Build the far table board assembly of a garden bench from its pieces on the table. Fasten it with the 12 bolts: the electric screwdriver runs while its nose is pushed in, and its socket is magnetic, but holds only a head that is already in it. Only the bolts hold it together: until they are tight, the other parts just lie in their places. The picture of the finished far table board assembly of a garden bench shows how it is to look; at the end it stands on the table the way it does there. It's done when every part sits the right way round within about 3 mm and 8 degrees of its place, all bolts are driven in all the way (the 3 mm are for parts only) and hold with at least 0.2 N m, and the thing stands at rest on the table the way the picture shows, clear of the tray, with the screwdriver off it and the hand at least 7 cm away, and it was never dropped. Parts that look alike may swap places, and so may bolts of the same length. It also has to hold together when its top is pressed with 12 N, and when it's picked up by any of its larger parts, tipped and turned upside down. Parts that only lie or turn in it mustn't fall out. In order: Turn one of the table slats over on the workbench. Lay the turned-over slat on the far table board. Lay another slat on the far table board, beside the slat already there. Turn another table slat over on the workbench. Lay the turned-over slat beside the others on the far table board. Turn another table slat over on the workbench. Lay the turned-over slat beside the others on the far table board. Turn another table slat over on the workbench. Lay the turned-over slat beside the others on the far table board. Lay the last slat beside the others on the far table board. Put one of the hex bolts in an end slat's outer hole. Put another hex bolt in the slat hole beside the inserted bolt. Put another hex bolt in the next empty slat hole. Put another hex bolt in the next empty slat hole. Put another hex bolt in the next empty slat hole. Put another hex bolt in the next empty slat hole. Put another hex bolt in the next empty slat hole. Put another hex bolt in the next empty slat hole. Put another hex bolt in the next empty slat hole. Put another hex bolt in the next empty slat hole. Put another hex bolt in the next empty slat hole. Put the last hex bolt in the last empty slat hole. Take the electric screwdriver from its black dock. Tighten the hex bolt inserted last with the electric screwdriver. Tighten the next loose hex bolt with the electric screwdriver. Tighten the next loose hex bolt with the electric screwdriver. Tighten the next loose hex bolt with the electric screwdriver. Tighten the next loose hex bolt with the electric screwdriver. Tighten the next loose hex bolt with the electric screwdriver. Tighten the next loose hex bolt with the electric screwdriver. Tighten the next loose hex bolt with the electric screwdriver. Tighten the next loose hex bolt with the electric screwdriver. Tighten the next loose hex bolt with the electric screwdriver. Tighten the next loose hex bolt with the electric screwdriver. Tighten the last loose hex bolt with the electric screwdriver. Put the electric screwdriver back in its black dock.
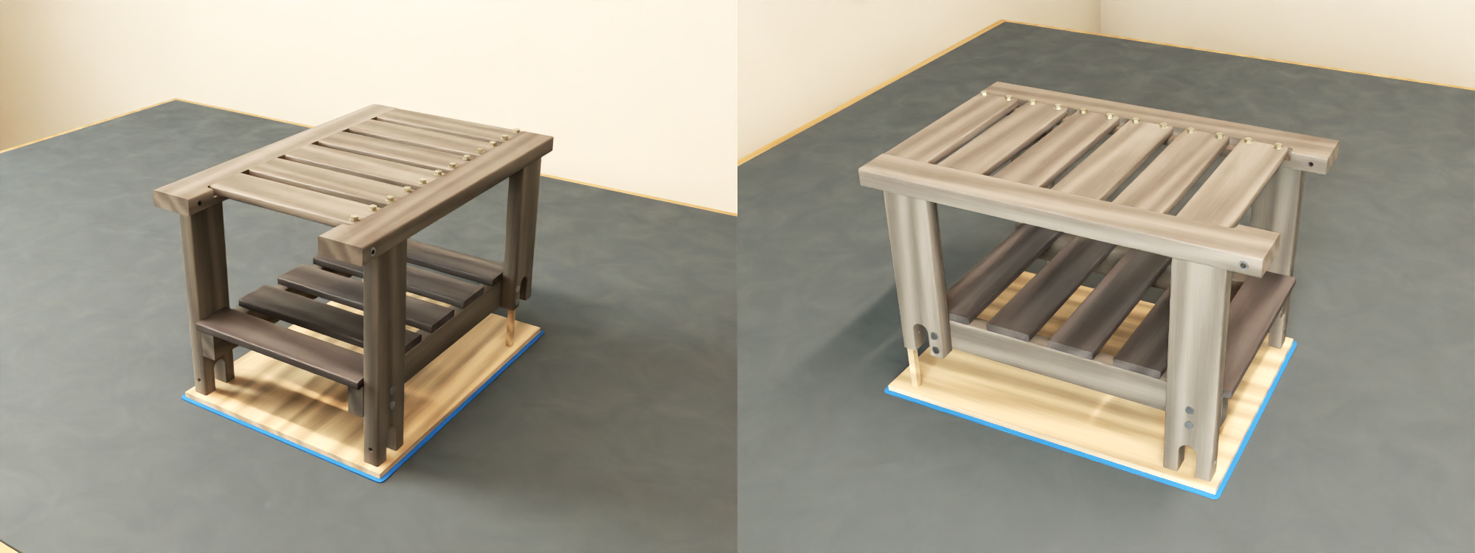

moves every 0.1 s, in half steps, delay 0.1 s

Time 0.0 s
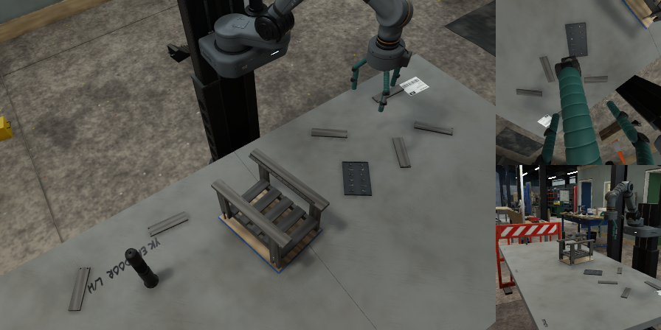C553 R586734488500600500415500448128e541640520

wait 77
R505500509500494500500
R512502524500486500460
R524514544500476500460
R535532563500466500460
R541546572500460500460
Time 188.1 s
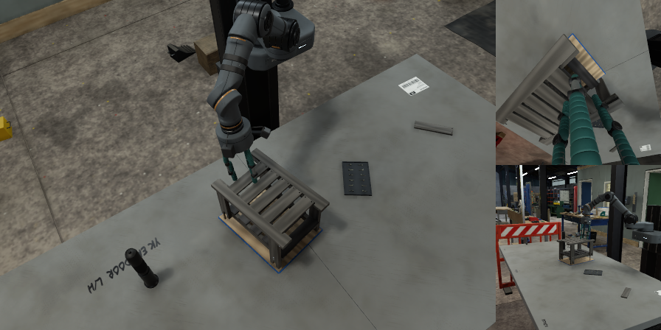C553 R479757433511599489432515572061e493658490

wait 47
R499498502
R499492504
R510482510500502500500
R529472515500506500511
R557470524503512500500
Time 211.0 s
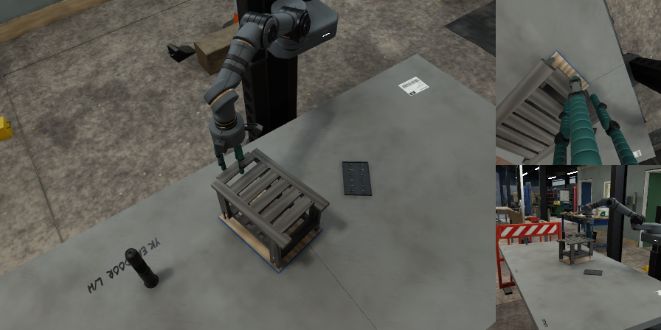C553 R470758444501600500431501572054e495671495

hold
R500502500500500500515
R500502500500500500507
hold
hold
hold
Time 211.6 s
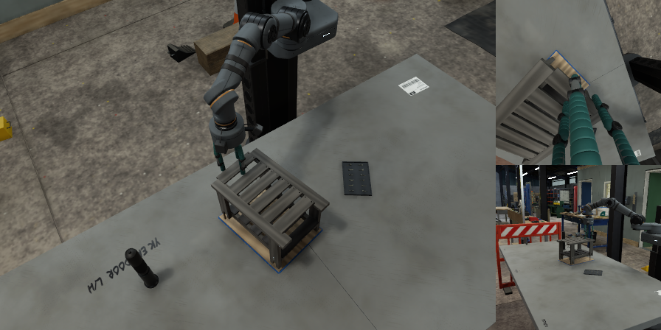C553 R470758444501600500431501572061e495672495

hold
hold
R498498499495500496500
R497496500489500489500
R498494503484500485500
R498494503485500486500
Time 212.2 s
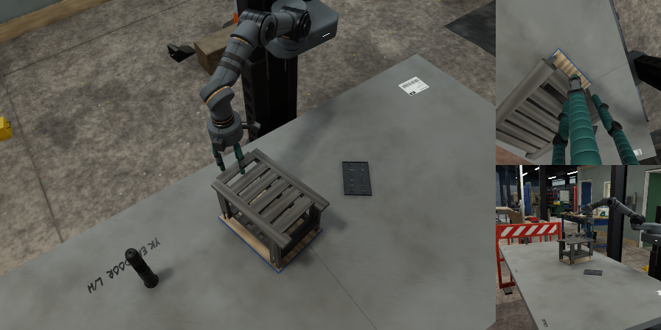C553 R469758444507599493431510572061e493669498

R502496501492500491500
R504500498
R505500494498500499500
R505500494
R505500494
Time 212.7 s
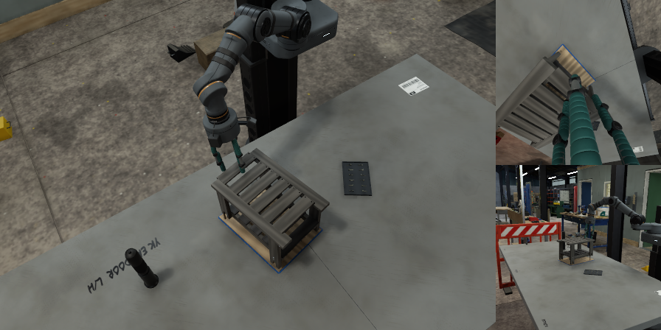C553 R470757443511599488432516571061e492668500

R505500494
R505500494
R505502496
hold
hold
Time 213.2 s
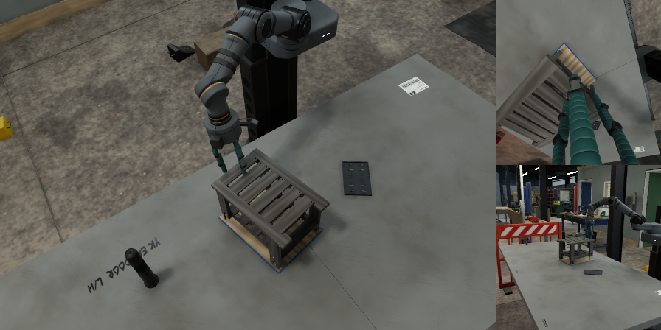C553 R471757442511599488432516571061e492669499

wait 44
R500498500
R498496503
R501488506
R514478508
R537470514502500501460
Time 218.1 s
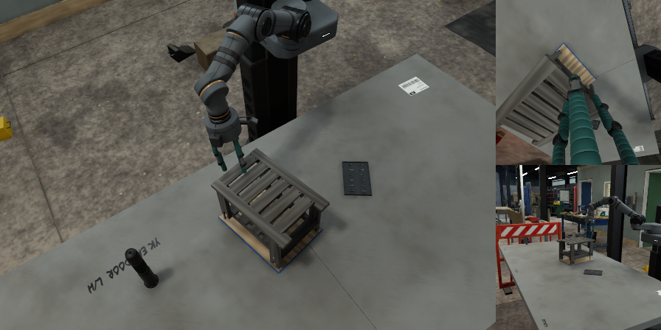C553 R472755443511599488432516571061e493666500

R567470524502500501460
R588474533503500502460
R600482537503500502464
R602488538503500502500
R603492537
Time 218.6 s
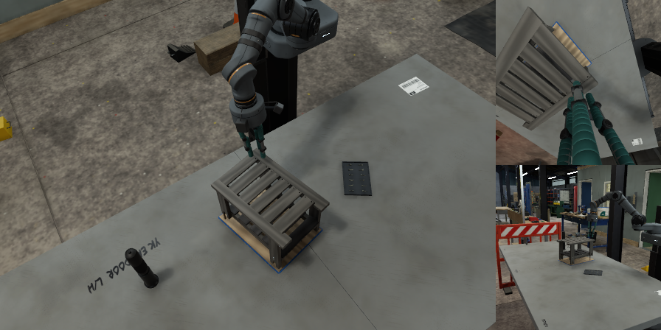C553 R495749451510599489432514571022e512654508

R603494537504500501500
R605494538504500501500
R605494538503498502500
R605494538503498502500
R606496536504500501500
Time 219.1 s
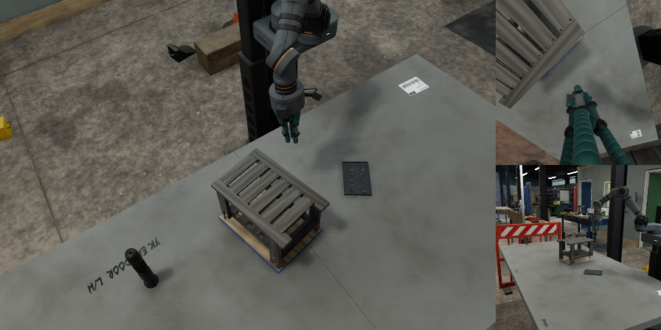C553 R523747461508599491431512571013e532647518

R602496535504500501500
R600494534
R600494534503500502500
R591496533
R572496525
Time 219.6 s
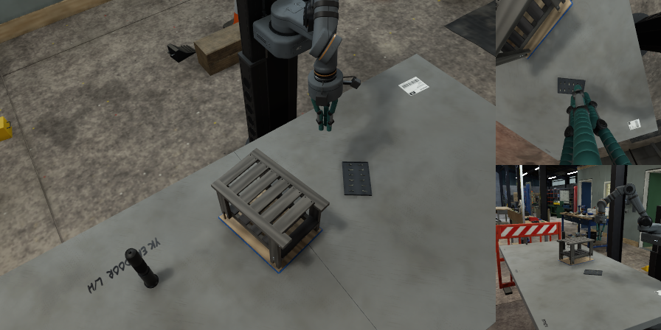C553 R550746471506600493431509572013e548644527

R545496514503498500500
R518498506
hold
hold
R500500500
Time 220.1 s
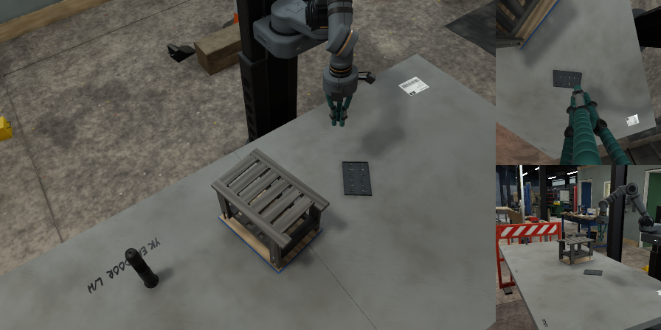C553 R555746473506600495430508571013e551643528

B500499500
B500493500
B500483500
B500472500
B500462500
B500453500
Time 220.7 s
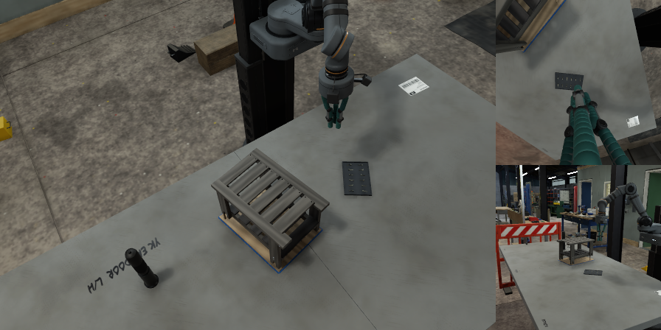C553 R548746468506600494430508571013e542643523

B500445500
B500439500
B500435500
B500433500
B500433500
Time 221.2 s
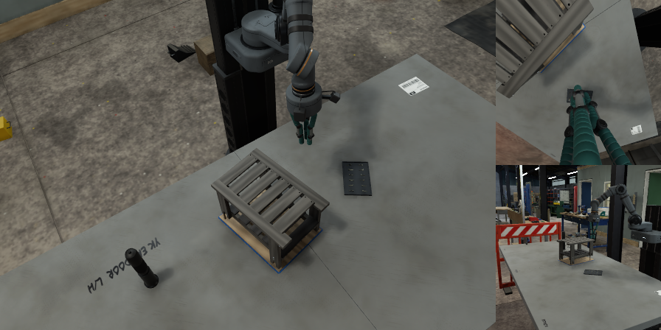C553 R521746451506600494430508571013e514643505

B500435500
B499439500
B499445500
B500453500
B500461500
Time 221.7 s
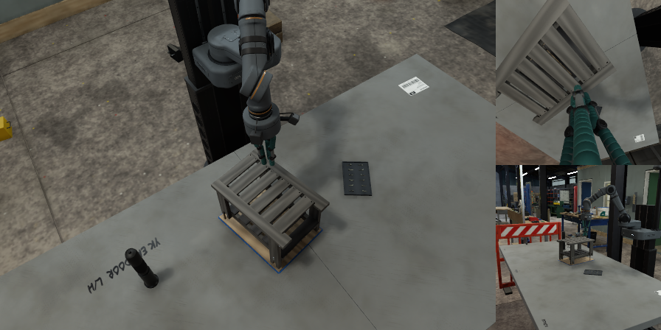C553 R493746434506600495430508571013e487643488

B500471500
B500482500
B500493500
hold
hold
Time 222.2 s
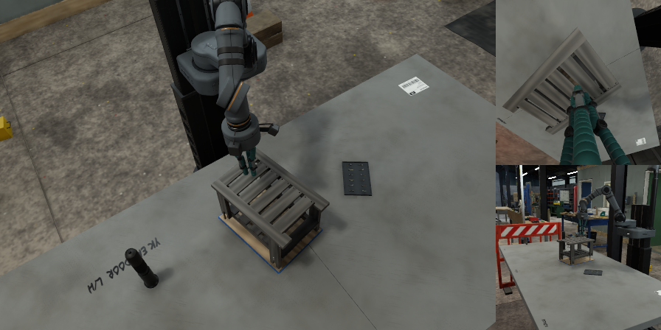C553 R484746428506600495430508571013e479643484

hold
hold
hold
hold
hold
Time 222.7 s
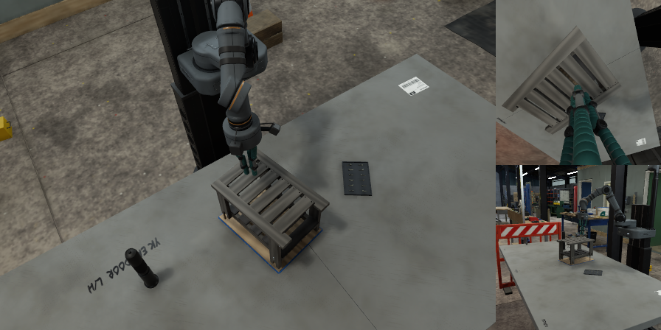C553 R484746428506600495430508571013e479643484

hold
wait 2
R504502501
R522508507
R543514516
R572518525502500501500
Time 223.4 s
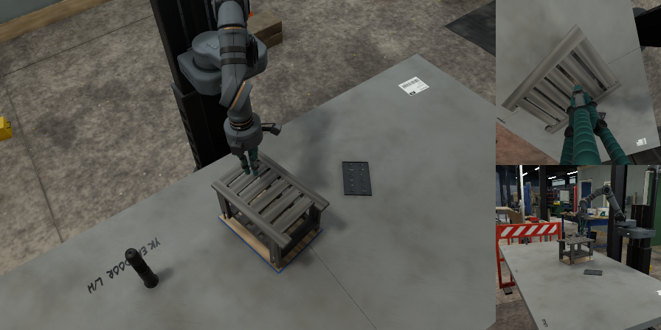C553 R487747429506600495430508571013e482644485

R591518533
R602516535502500504500
R602512535
R602508538502498501500
R602510538502498501500
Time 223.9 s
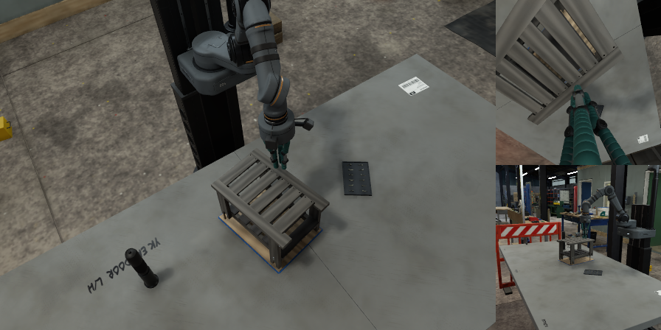C553 R512751438504600496430505571013e497646489

R602516538502500501500
R600524537502500501500
R597534535
R596542533503500500500
R592552531
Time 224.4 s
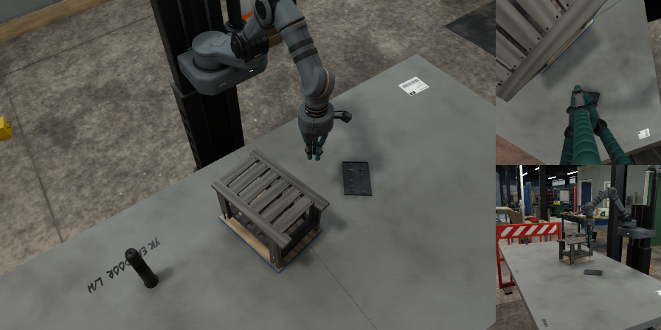C553 R539757448502600498430502571013e513652491

R588560530500500500500
R584564529500498500500
R581568530
R572572525500500500500
R561570522
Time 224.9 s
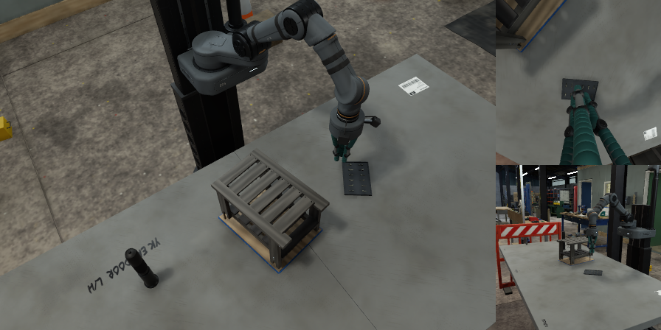C553 R561774457500600500429500571013e531667491

R540560513
R522544507500500497500
R507522501
R501506498
hold
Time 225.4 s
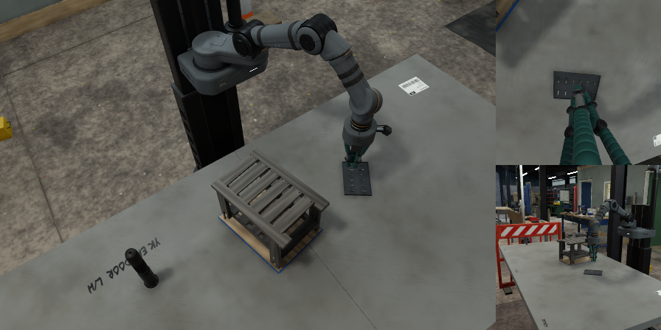C553 R569786459500600500430500571013e536675490

hold
hold
hold
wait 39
R500500500500498500500
R502496501500486500500
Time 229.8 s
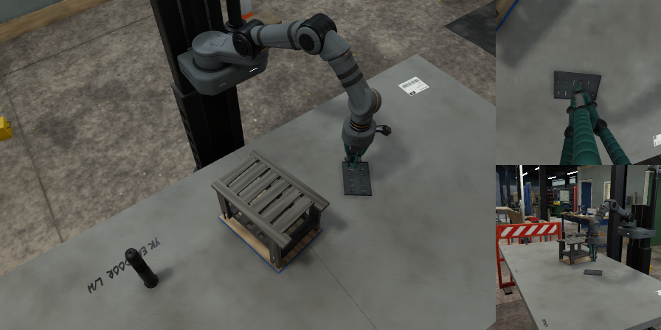C553 R569786459500600500430500571013e536674490

R503492502500472500500
R504494505500454500500
R504502505500438500500
R504508505500428500500
R505510506500426500500
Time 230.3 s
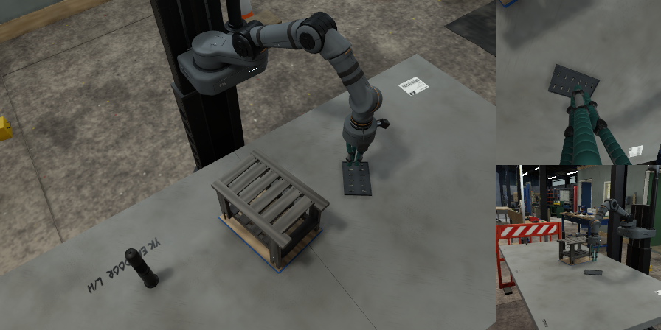C553 R570786460500600500408500538013e537674490

R505510506500426500500
R505510506500426500500
R504510505500426500500
R505512506500424500500
R505512506500424500500
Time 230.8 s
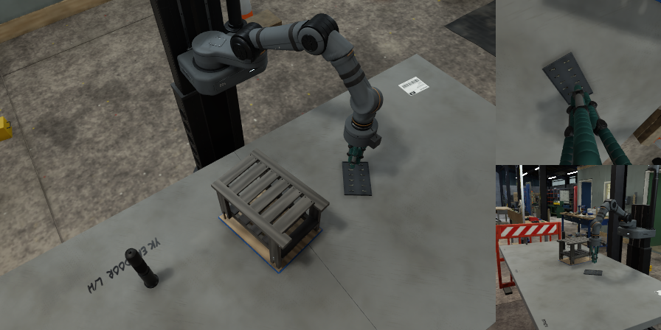C553 R571788462500600500405500469013e538675489

R505512506502426501500
R504512505502426501500
R505512506501424498500
R505510506501424498500
R505510506500426500500
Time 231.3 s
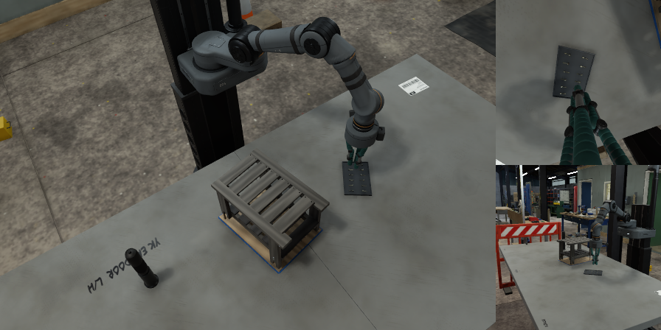C553 R573792464500600500448500415013e539677488

R505512506500426500500
R505512506500426500500
R504510505500426500500
R504510505500424500500
R505512506500424500500
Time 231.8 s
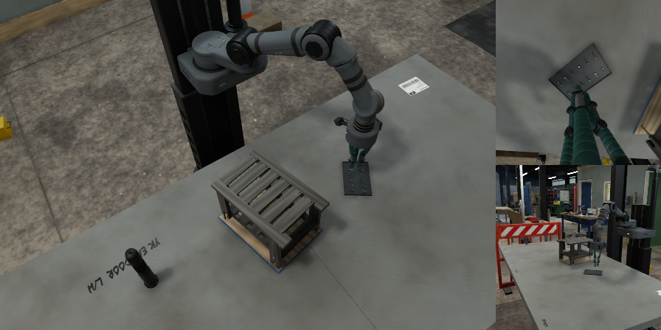C553 R574795465500600500515500401013e540679488

R505512506500426500500
R505510506501426498500
R505510506501426498500
R505510506500424500500
R505512506500424500500
